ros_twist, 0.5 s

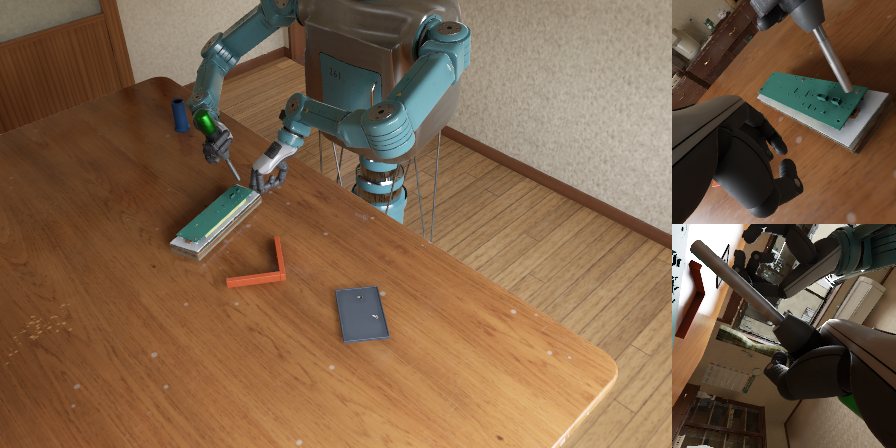R 539 -125 173, 92 36 -16, -29 90 33, 0, tips 35 64 103, 20 38 67, 6 37 67. L 440 -14 72, 0 0 -100, -98 17 0, 2, tips 18 -35 106, 18 -60 108, 6 -43 74. Base. Camera 1310 947 1044, -58 -50 -64, -64 76 -1

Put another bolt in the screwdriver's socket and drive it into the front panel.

right_twist: {linear: {x: 0.000, y: 0.000, z: 0.000}, angular: {x: 0.00, y: 0.00, z: 0.00}}
right_gripper: {position: 0.000}
right_thumb: {thumb_x: 0.000, thumb_y: 0.000, thumb_z: 0.000}
right_index: {index_x: 0.000, index_y: 0.000, index_z: 0.000}
right_middle: {middle_x: 0.000, middle_y: 0.000, middle_z: 0.000}
left_twist: {linear: {x: 0.000, y: 0.000, z: 0.000}, angular: {x: 0.00, y: 0.00, z: 0.00}}
left_gripper: {position: 0.002}
left_thumb: {thumb_x: 0.000, thumb_y: 0.000, thumb_z: 0.000}
left_index: {index_x: 0.000, index_y: 0.000, index_z: 0.000}
left_middle: {middle_x: 0.000, middle_y: 0.000, middle_z: 0.000}
cmd_vel: {linear: {x: 0.006, y: 0.221}, angular: {z: -0.250}}
